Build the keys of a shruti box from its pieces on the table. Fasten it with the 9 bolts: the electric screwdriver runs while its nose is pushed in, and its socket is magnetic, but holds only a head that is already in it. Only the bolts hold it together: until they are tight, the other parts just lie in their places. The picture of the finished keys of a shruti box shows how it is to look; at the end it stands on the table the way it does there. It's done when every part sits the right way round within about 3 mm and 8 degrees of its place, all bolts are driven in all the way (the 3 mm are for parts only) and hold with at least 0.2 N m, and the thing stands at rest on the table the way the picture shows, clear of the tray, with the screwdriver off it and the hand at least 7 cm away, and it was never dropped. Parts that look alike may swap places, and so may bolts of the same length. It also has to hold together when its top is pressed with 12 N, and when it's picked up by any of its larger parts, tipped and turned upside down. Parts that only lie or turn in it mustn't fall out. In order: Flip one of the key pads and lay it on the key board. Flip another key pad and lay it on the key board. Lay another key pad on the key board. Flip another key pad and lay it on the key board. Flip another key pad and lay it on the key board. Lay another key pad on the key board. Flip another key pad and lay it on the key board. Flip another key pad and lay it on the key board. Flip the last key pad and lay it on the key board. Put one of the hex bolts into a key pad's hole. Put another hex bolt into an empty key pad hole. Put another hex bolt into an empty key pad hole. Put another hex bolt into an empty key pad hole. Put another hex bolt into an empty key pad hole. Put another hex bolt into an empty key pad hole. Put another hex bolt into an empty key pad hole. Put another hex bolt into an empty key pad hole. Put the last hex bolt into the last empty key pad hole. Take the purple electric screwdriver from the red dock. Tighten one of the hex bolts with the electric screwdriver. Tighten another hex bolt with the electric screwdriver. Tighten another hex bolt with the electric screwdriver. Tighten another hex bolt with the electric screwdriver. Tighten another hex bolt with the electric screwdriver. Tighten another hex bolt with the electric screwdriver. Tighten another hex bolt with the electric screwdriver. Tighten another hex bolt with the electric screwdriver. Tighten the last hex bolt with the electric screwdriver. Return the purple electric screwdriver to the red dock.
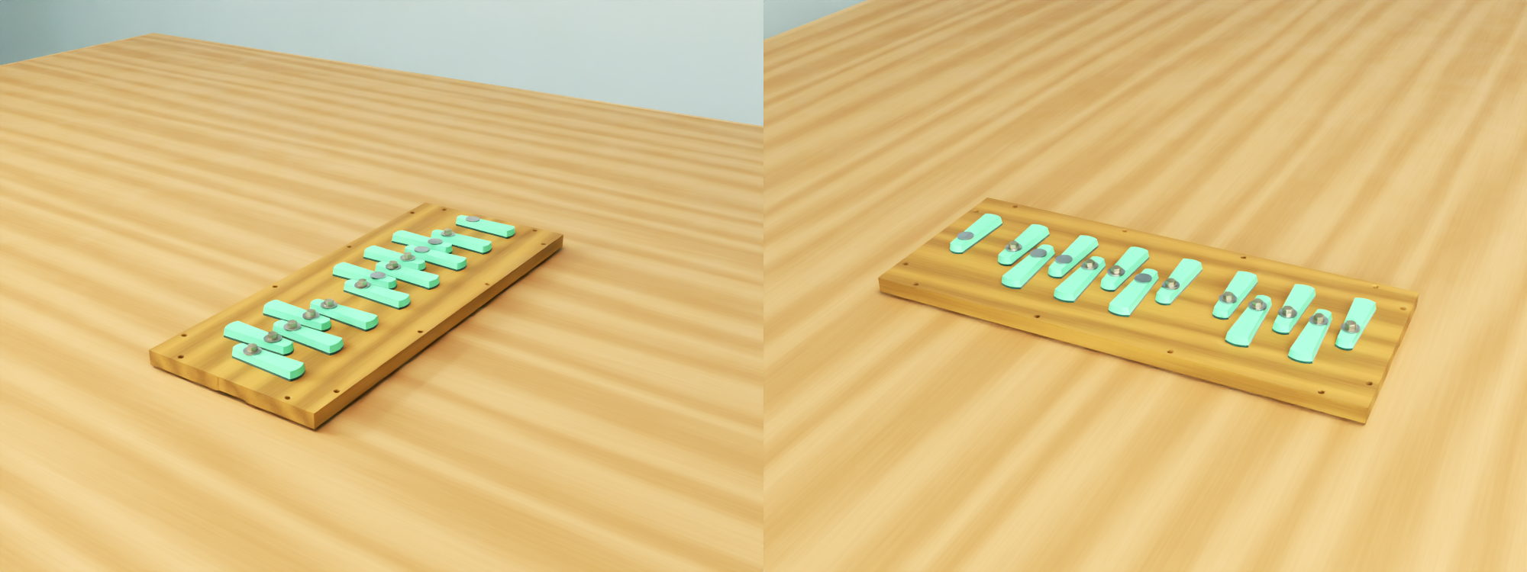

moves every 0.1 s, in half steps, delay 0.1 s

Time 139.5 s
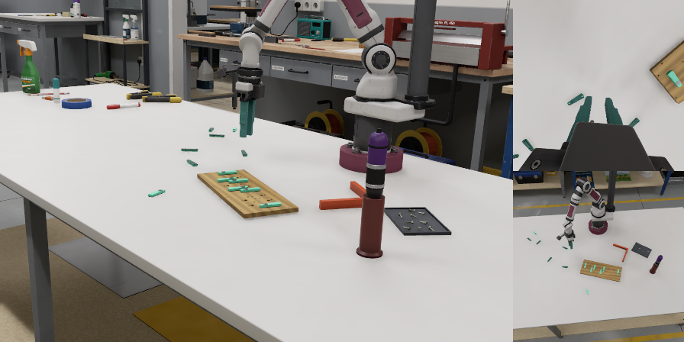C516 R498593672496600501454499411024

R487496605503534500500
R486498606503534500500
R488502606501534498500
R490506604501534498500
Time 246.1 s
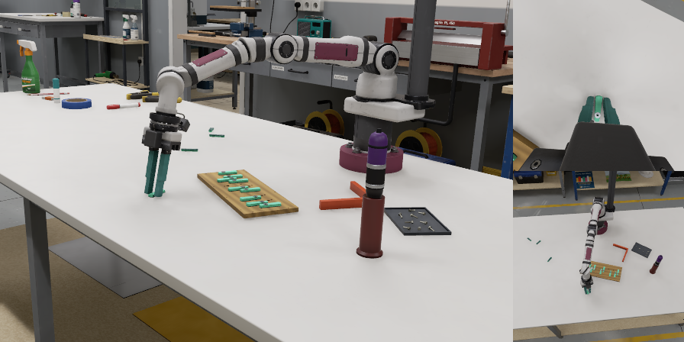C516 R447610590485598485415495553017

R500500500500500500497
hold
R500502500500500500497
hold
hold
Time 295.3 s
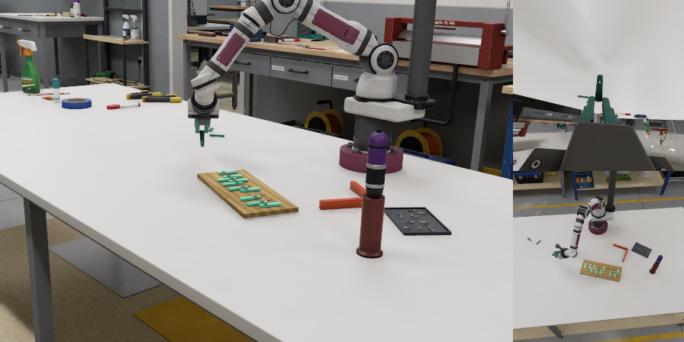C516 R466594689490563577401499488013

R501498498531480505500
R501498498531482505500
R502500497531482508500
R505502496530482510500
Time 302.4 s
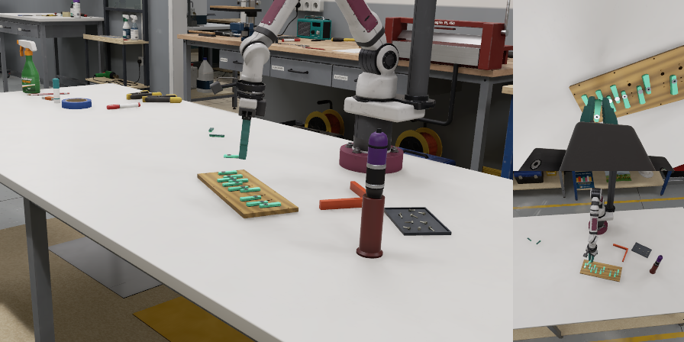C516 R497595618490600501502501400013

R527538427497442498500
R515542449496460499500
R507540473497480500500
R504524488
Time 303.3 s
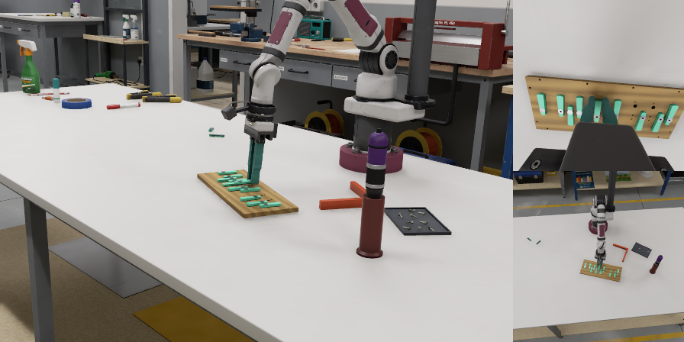C516 R503605604492600497539500408013

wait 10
R501504498
R501508498
R501506498
R501504498
R500504500
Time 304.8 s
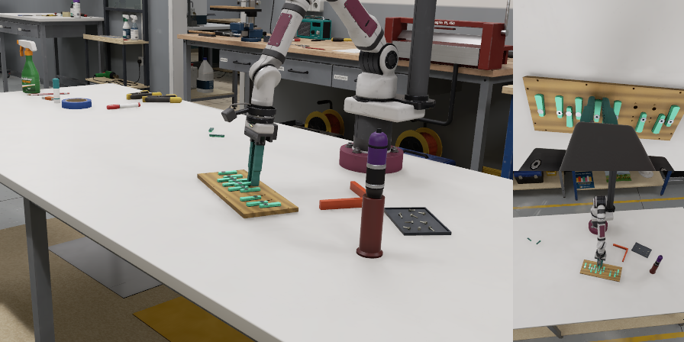C516 R503606604492600497539500408013

hold
R498502499
R498504499500500500514
R498502499500500500511
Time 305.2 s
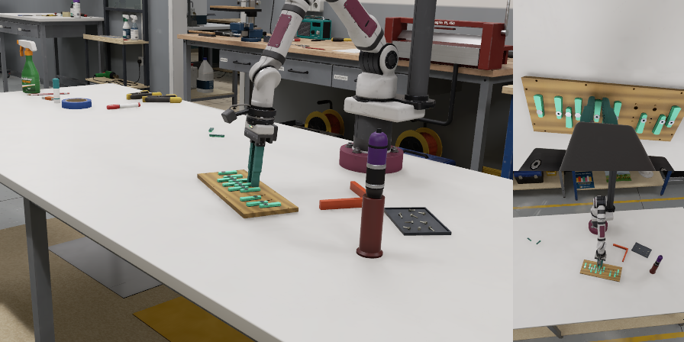C516 R503607604492600497539500408013

hold
hold
hold
hold
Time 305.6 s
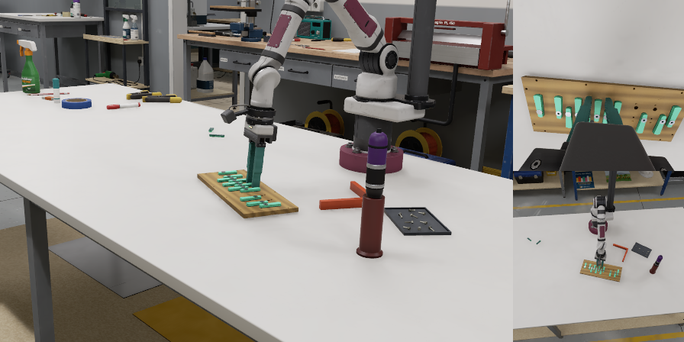C516 R503607604492600497539500408024

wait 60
R501500498
R501492498
R502480504500502500500
R499468514500510500500
R495462534501524498500
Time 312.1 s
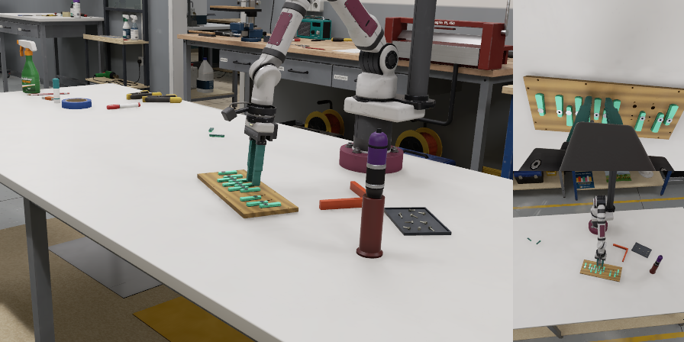C516 R503605604492600497538500408024

R490464560501544496500
R486470579501560496500
R486476589502568494500
R485482594502570494500
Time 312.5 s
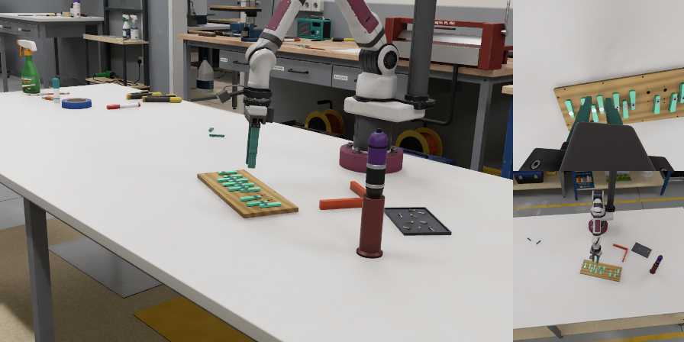C516 R501597616493600499508499400024

R487492598502572494500
R489496602501572496500
R486496602499572494500
R484496602499572494500
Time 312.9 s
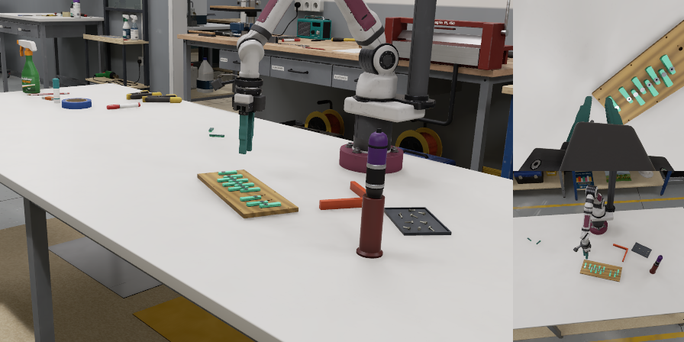C516 R498595637497600500456499410024

R486494602501572496500
R488494600500574497500
R483496597497574498500
R481498596497572498500
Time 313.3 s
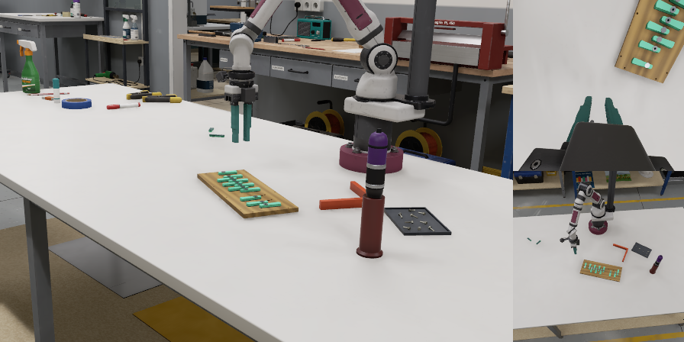C516 R495593656500600498420499441024

R483498600500572497500
R485500604498572499500
R486504602497572500500
R487506598497572500500
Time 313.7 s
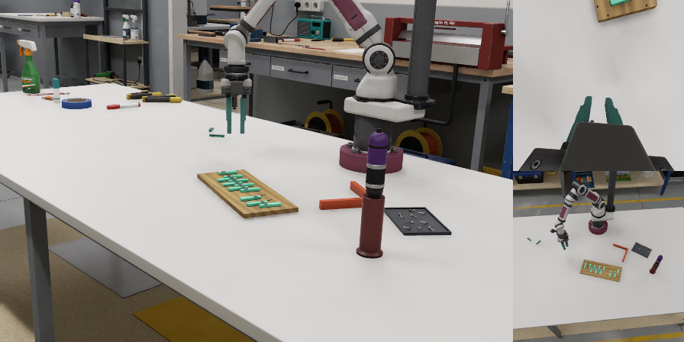C516 R490593681500600493400500499024

R487506598499572502500
R488504600499572502500
R486504599498572503500
R483508600499572504500
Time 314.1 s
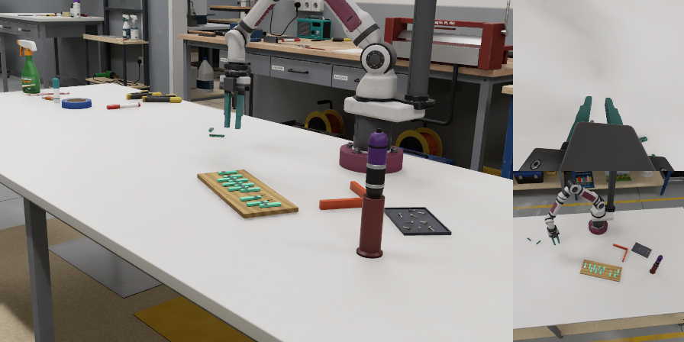C516 R487594702495599491414500551024

R483514600499570504500
R484516598499570504500
R487520595499570504500
R486526589502566504500
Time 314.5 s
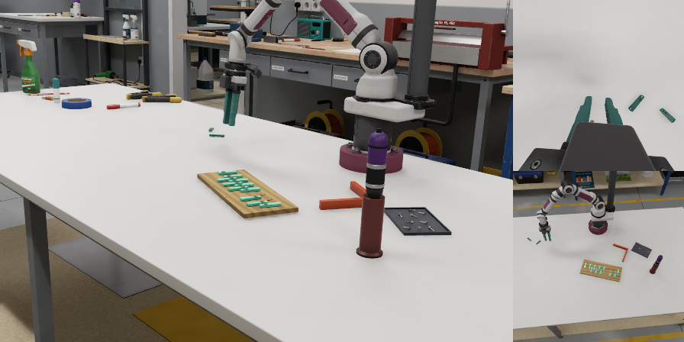C516 R483596723488599493452500588024

R485536581502558504500
R487542568502546504500
R492540541502528504500
R496532519503514502500
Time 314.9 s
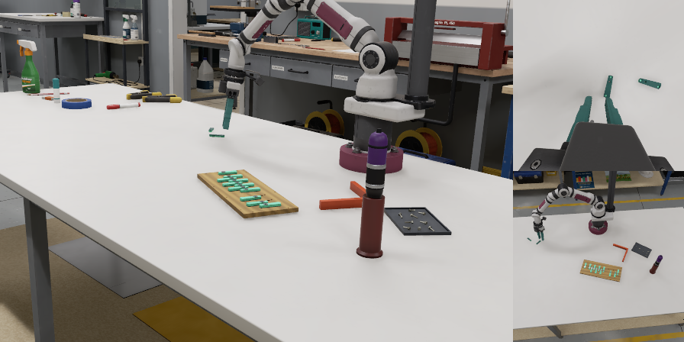C516 R480603740484599498492500600024

R498518509502506501500
hold
hold
hold
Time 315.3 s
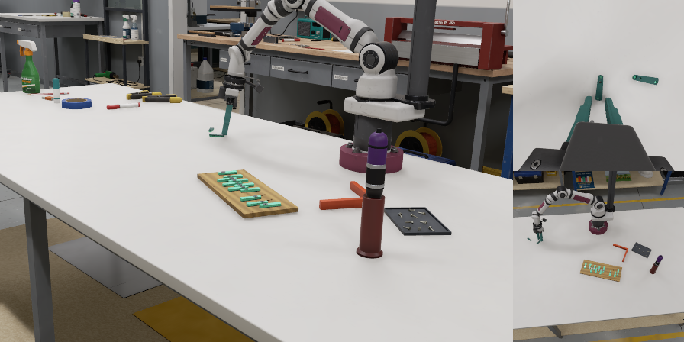C516 R480608743483599500499500600024

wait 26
R500502500
R500508500
R502510501
R502508501500498500500
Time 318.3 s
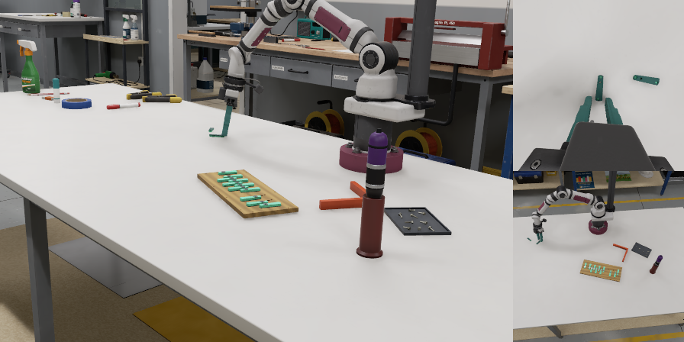C516 R480608743483599500499500600024

R501506498500498500497
R501502498500500500508
R500502500
R500500500500500500497
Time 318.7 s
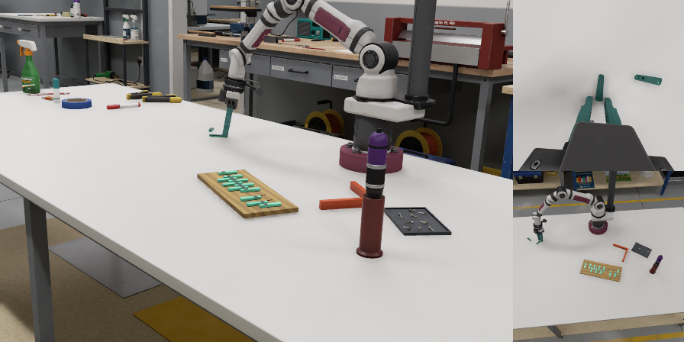C516 R480610743483599500498500600021

hold
hold
R500500500500500500497
hold
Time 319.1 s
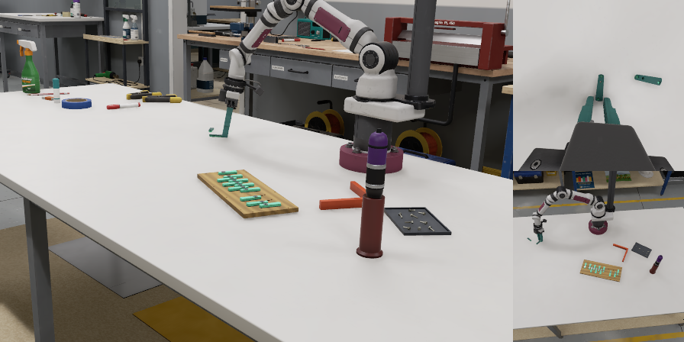C516 R480610743483599500498500600015

R500500500500500500497
hold
R500500500500500500497
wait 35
R500498500
R500480497501498498500
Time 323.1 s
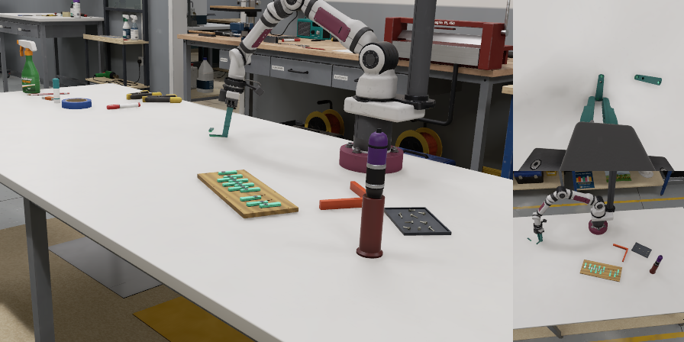C516 R480610743483599500498500600013

R502460494500496497500
R509446474500486490500
R517438450502476484500
R523446430504466478500
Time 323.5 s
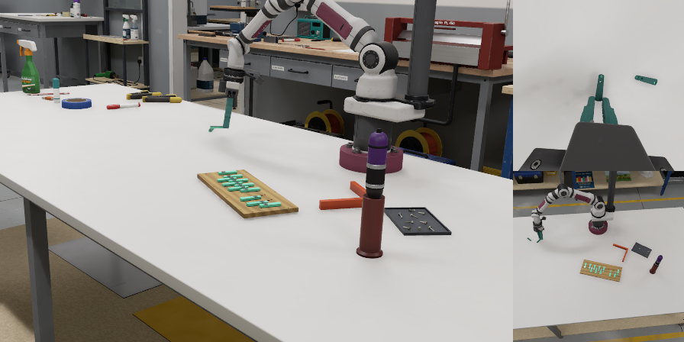C516 R481600739488599500491499600013

R526460415503458472500
R526472407506454472500
R529480404509452472500
R528486401510452473500
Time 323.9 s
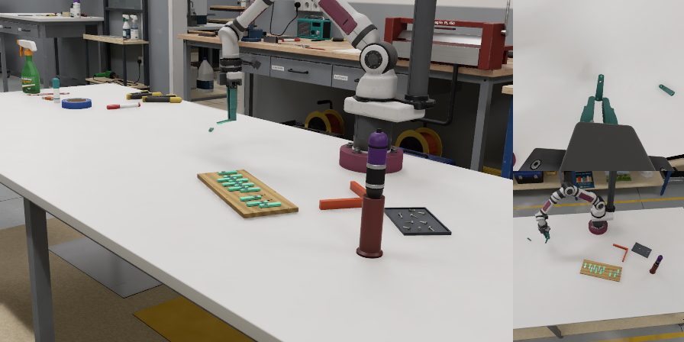C516 R486592723503600503464498593013

R530490400512452474500
R532492399514452478500
R532494399514452481500
R530496405517452480500
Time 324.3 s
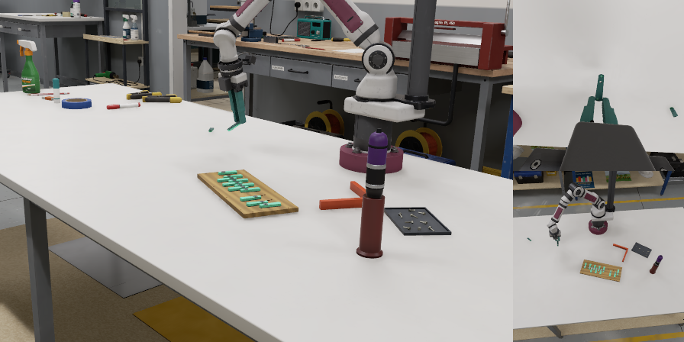C516 R494589699518596521430498571013

R530496413519454482500
R528500419520458483500
R528504426522462484500
R527504433524466485500
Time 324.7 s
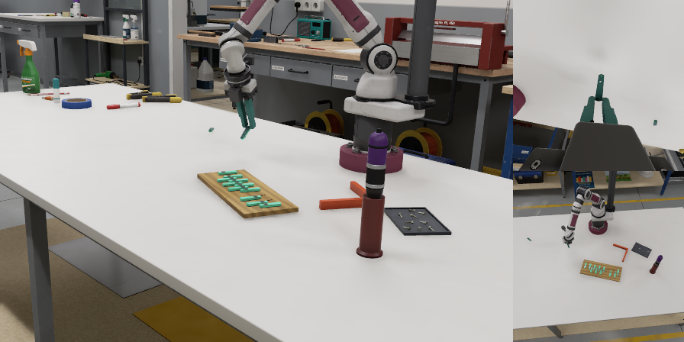C516 R501589680519588543410498543013

R524504438527468487500
R520506443527470490500
R519506444529474491500
R515506449530476493500
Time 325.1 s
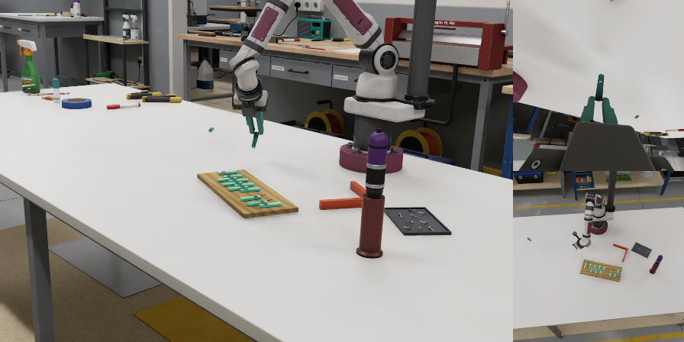C516 R506589667512576564402499520013

R511506451530478493500
R511506456531480495500
R511506458532480497500
R511508458532480497500
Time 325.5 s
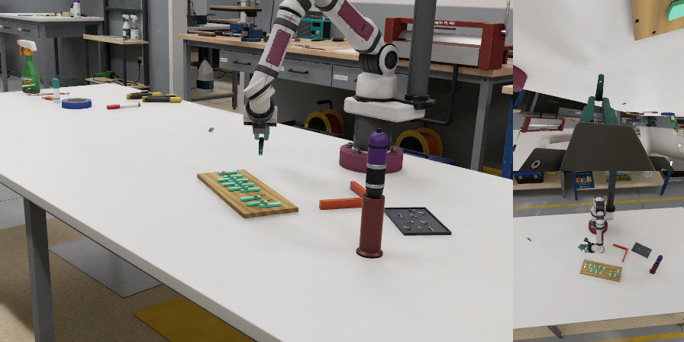C516 R509590657502557582400499504013

R513508460533482499500
R513508462532482501500
R512508464530482503500
R513510462528484503500
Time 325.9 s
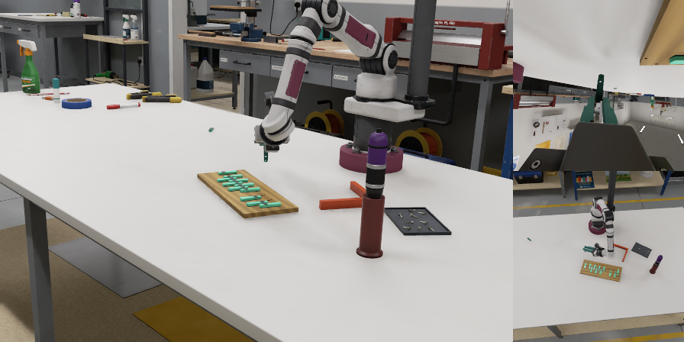C516 R511592648490535593401500489013

R514514458523486502500
R513520455514492501500
R510524453
R509522452
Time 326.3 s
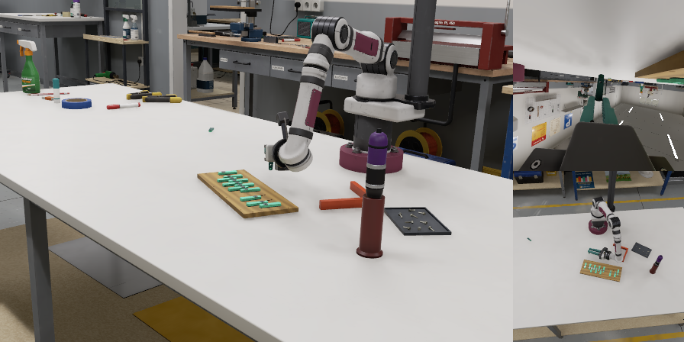C516 R515595638481520596402500481013

R509516452494500498500
R505514459484500498500
R502512467475500497500
R502512474468500493508
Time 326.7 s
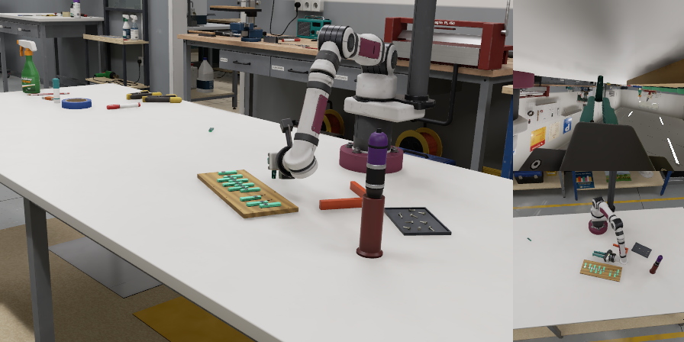C516 R516598629481527594402499481013

R501510478463500493500
R503510480462500494500
R504510481462500494500
R503508482463500493500
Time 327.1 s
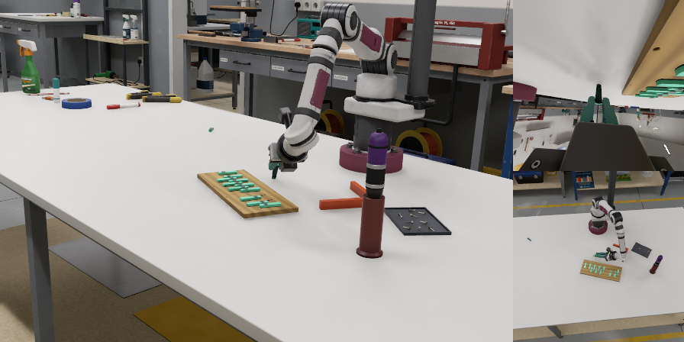C516 R517601624483549585402499480013

R503508482463502493500
R504510485463502493500
R502510487462500494500
R501508486462500494500
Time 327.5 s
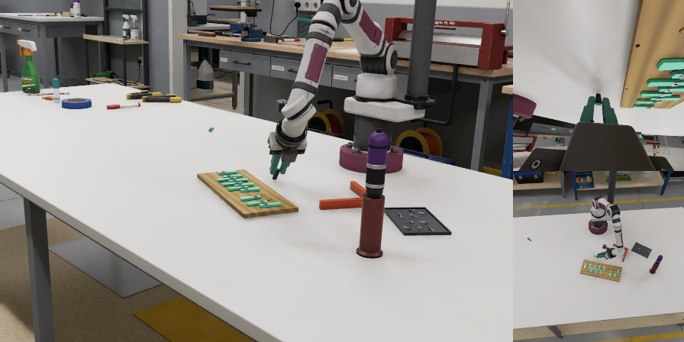C516 R518603620487574566402500481013

R501508486463500493500
R502510487465500494500
R501510488465500494500
R503512490463500493500
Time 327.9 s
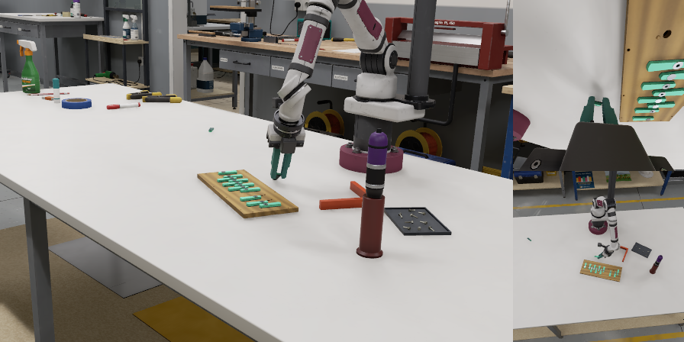C516 R518605618490588546402499481013

R503512490463500493500
R502510491466500495500
R502510491471500496500
R500510493475500497500
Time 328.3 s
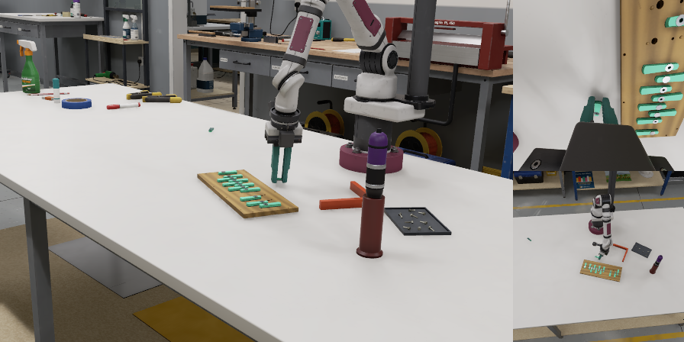C516 R519608615496598518402499481013

R501510496478500496500
R501508496481500496500
R500506497487500498514
R500502500493500500504
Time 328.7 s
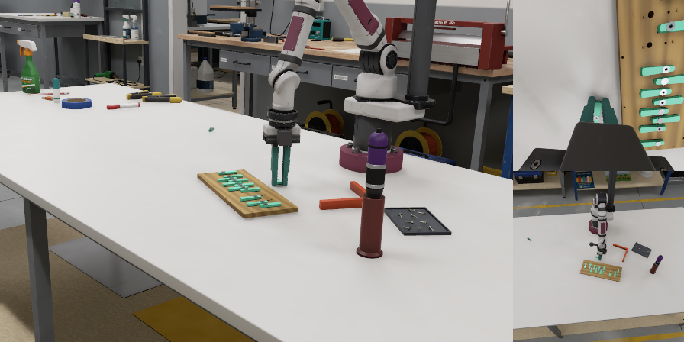C516 R519610614499600503402499481013

R500500500
R500500500500500500497
R500500500501500498497
hold
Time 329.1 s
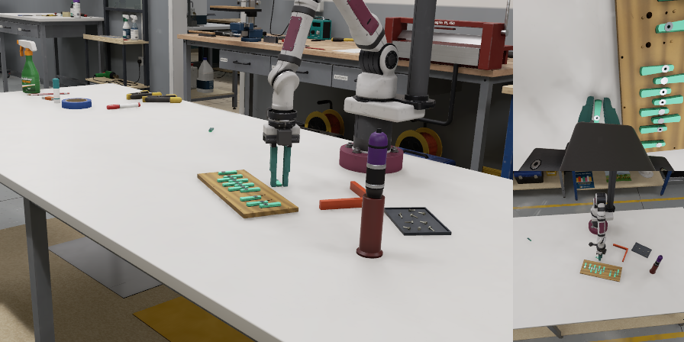C516 R519610614499600500402499481017

hold
R500500500500500500497
hold
R500500500500500500497
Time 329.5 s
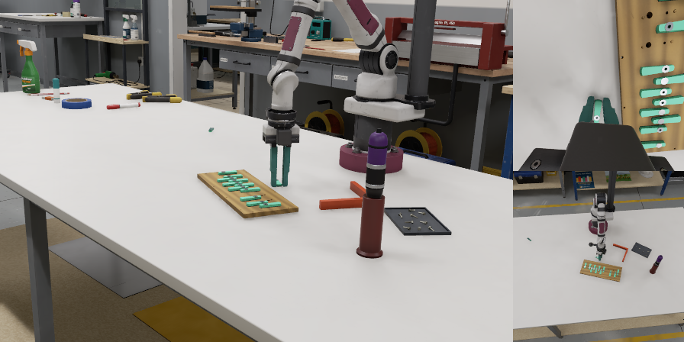C516 R519610614500600500402500481016

hold
R500500500500500500497
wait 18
R500500500500500500496
R500496500
R500488500
R500476500500498500500
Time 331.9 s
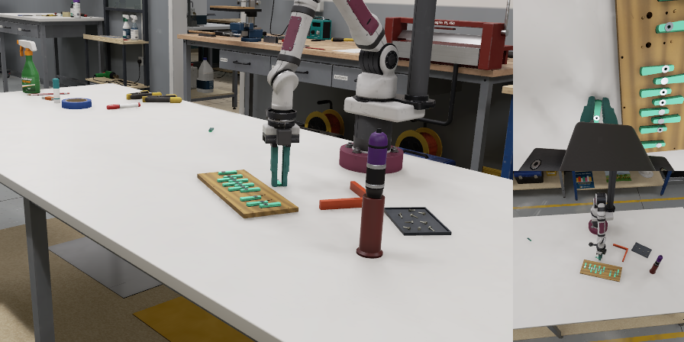C516 R519610614500600500402500481013

R500466497500492500500
R498460483500478500500
R495458469501458498500
R493466460501444498500
